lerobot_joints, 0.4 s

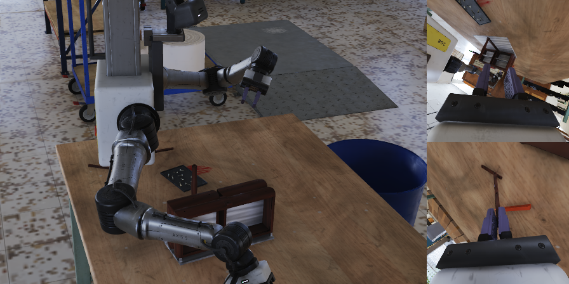R joints 100 104 -93 71 79 -63 -100, 305 -872 145, 39 -37 -84, -83 26 -50, 7. L joints 66 34 -45 109 118 -92 -23, 426 84 230, -39 -65 -65, 92 -28 -27, 30. Torso joints 176. Base. Camera 35 -2001 1174, 11 88 -46, 99 -12 2
{"right_j1.pos": 100.1, "right_j2.pos": 104.1, "right_j3.pos": -93.1, "right_j4.pos": 71.4, "right_j5.pos": 79.1, "right_j6.pos": -63.5, "right_j7.pos": -100.5, "right_grip.pos": 8, "left_j1.pos": 66.1, "left_j2.pos": 34.1, "left_j3.pos": -45.1, "left_j4.pos": 108.8, "left_j5.pos": 118.5, "left_j6.pos": -91.7, "left_j7.pos": -23.1, "left_grip.pos": 32, "t1.pos": 175.8, "forward.pos": 0.0, "left.pos": 0.0, "turn_left.pos": 0.0}

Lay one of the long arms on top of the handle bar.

{"right_j1.pos": 99.0, "right_j2.pos": 105.0, "right_j3.pos": -90.3, "right_j4.pos": 81.7, "right_j5.pos": 77.6, "right_j6.pos": -65.4, "right_j7.pos": -99.9, "right_grip.pos": 0, "left_j1.pos": 71.2, "left_j2.pos": 31.8, "left_j3.pos": -43.0, "left_j4.pos": 109.2, "left_j5.pos": 113.8, "left_j6.pos": -93.7, "left_j7.pos": -32.4, "left_grip.pos": 34, "t1.pos": 175.9, "forward.pos": 0.0, "left.pos": 0.0, "turn_left.pos": 0.0}
